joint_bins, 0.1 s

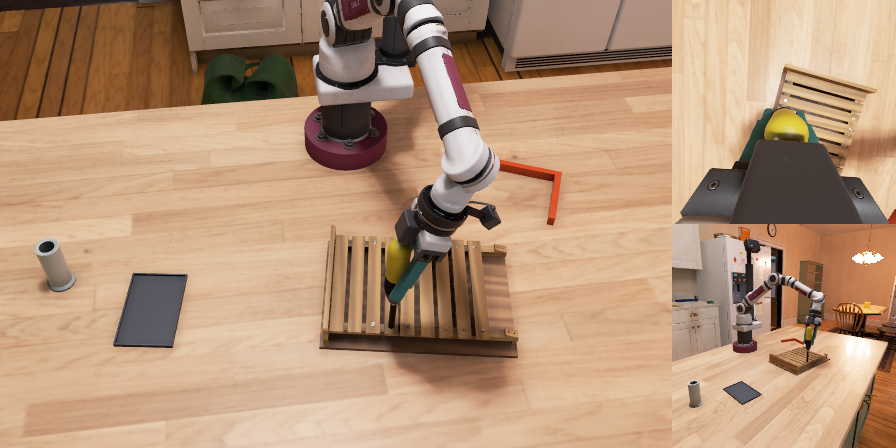R joints -10 45 71 -44 81 86, 490 3 152, -1 -33 -94, -100 1 0, 34. Camera 1131 -171 995, -67 9 -74, 13 99 0

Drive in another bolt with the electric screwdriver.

128 128 127 128 129 127 77
